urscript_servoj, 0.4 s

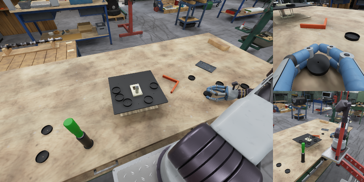R joints 77 75 70 54 92 -61, 600 -482 28, 68 67 -30, 71 -71 0, 0, tips 19 -5 147, 18 7 147, -18 31 147, -18 -33 147. Torso joints 405. Base. Head -21 48. Camera 287 162 614, 63 -24 -74, -36 -93 0
servoj([1.3486, 1.3175, 1.2235, 0.9377, 1.6073, -1.0713])
rq_move(255)
set_thumb([0.019, -0.005, 0.147])
set_index([0.018, 0.007, 0.147])
set_middle([-0.018, 0.031, 0.147])
set_ring([-0.018, -0.033, 0.147])
set_torso([0.405])
set_base([0.000, 0.000, 0.0000])
set_head([-0.3647, 0.8376])

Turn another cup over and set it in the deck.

servoj([1.3280, 1.1994, 1.3403, 0.9057, 1.5656, -1.0701])
set_thumb([0.019, -0.003, 0.145])
set_index([0.018, 0.002, 0.145])
set_middle([-0.018, 0.025, 0.146])
set_ring([-0.018, -0.027, 0.146])
set_head([-0.3671, 0.8391])
